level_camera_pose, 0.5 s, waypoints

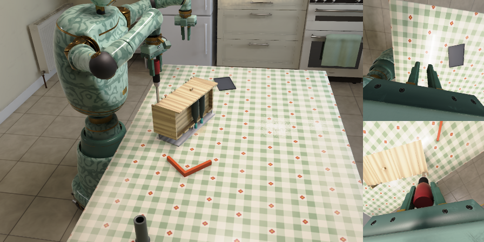R -129 637 1386, 0 100 0, -58 0 -82, 36. L -2 710 1960, 0 100 0, 96 0 -29, 20. Base. Camera 1723, -2 54 84, 100 4 0
R468659597500600500442500418036 L500677740500600500596500471020 B500500500

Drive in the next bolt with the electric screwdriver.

R468660597500600500442500418026 L500678740
